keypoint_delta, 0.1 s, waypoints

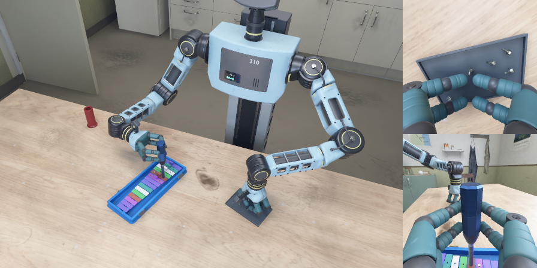R -124 828 817, 82 6 -56, -56 0 -83, 22, tips 19 -17 129, 19 20 131, -19 21 131, -19 -17 129. L 216 978 697, 6 100 5, -58 0 82, 6, tips 19 11 109, 19 -11 109, -19 -11 109, -19 11 109. Base. Camera 987, 2 67 74, 100 -3 0

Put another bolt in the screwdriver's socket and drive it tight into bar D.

R500503500491500488508500513t500522490i500461476m500462477r500535479 L500500501496500502501499494t500500500i500499500m500500500r500501500 B500501500
